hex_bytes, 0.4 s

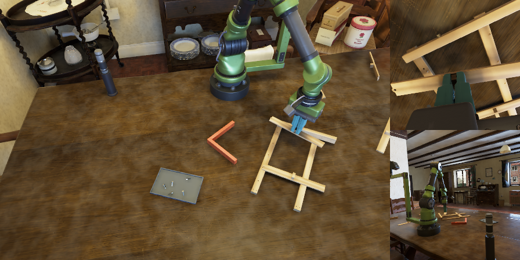R 314 671 597, -1 100 -2, 75 0 -66, 7. Camera 1508, -3 74 67, 100 4 0

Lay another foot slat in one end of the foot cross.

91993F9547E87FD543FFF
